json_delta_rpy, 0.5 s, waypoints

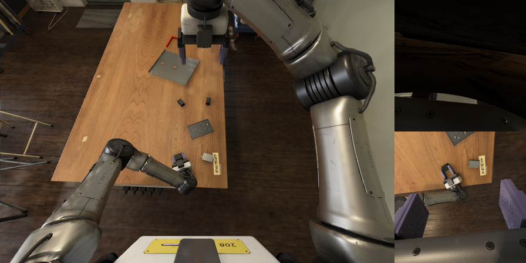R 540 -14 515, -1 0 -100, 0 -100 0, 94. L 350 104 26, 82 33 -47, -38 93 0, 44. Base. Head 0 69. Camera 216 0 777, 36 0 -93, 0 -100 0

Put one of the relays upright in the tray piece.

{"right": {"position": {"x": 0.0, "y": 0.1, "z": 0.1}}, "left": {"position": {"x": 0.0, "y": 1.0, "z": -1.0}, "rotation": {"roll": 0.0, "pitch": 0.1, "yaw": 0.0}, "grip": 0.65}}
